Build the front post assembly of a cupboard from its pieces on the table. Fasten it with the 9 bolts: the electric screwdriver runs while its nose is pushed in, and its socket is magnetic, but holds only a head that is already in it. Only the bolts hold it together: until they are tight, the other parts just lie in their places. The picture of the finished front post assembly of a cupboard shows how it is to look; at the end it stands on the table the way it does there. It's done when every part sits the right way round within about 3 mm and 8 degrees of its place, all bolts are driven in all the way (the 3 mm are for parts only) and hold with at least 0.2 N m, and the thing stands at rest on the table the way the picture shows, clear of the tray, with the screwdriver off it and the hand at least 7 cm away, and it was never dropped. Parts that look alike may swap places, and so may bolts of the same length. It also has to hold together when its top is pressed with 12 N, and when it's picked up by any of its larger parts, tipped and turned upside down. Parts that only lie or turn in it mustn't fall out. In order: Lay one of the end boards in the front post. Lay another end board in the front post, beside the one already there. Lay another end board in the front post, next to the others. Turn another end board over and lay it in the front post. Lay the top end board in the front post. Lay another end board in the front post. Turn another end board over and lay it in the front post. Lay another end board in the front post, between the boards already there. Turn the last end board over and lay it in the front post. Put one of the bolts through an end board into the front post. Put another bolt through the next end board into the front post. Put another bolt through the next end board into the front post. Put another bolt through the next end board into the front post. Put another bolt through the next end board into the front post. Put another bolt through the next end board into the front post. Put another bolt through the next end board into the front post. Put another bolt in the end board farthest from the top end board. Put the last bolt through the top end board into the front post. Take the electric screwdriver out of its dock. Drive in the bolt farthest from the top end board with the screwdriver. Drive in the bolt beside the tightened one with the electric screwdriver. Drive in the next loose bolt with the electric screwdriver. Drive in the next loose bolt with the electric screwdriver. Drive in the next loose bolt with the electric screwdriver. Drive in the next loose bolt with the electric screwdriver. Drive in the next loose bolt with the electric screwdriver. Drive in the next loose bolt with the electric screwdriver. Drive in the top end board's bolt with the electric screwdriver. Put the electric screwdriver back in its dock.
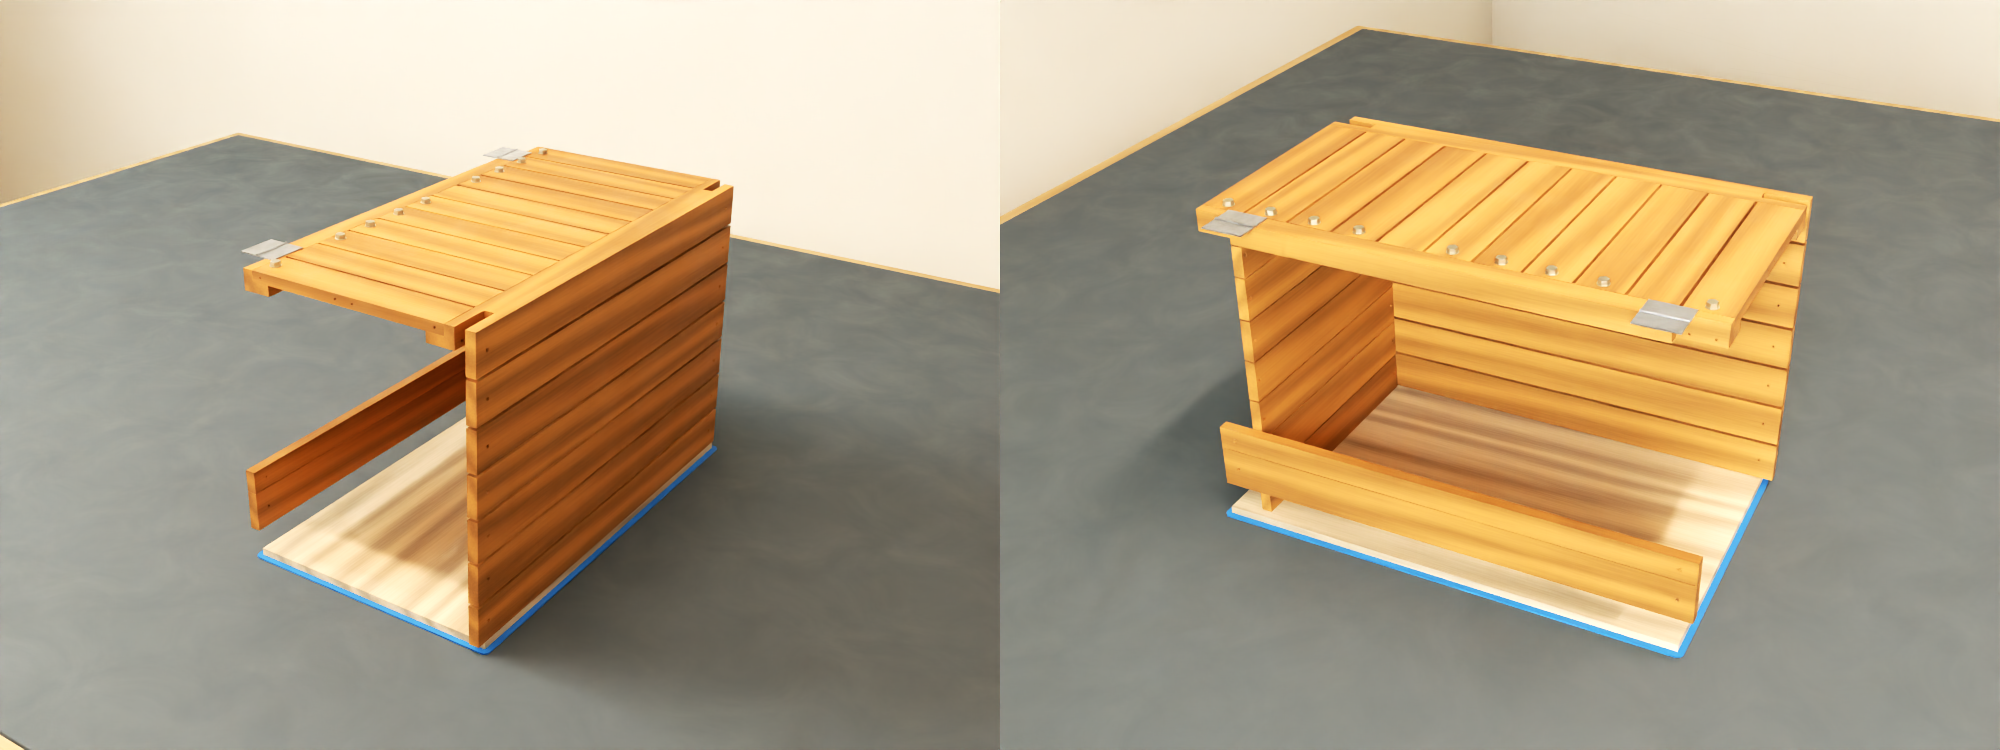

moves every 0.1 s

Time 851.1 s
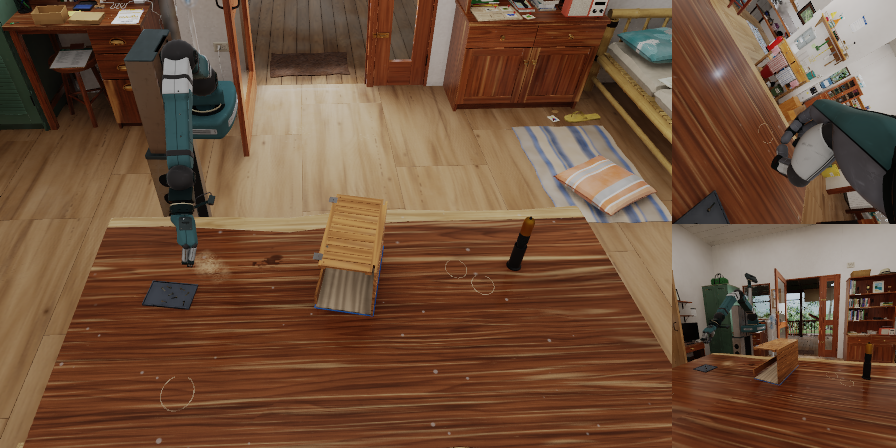C544 R397769489486596475528479406000t518537606i519557608m506544572e388671598

R468537501504511494500
R470540501504511494500m500499501
R471541503504511494500m500500501
R471540506503511494500
R469539507503511494500
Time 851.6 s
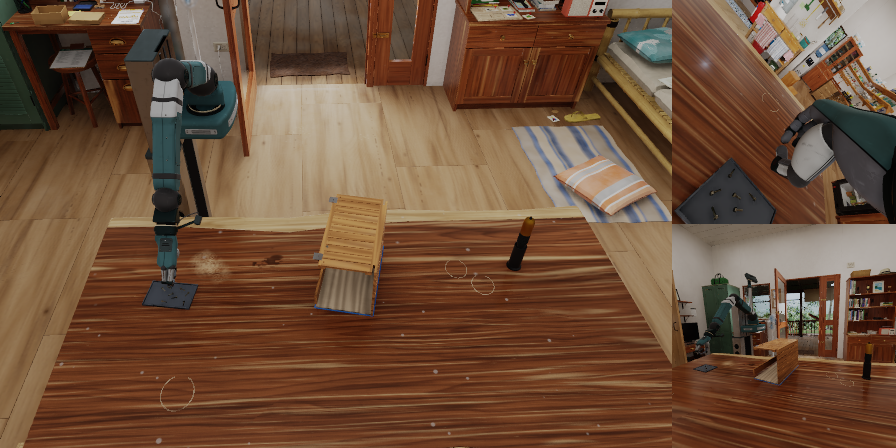C544 R382791491494599484506484401000t517536606i519558608m506544574e381682591

R469538506503511494500
R472535506503510495500
R475532506502509495500
R480525505501508496500
R485519504501506497500
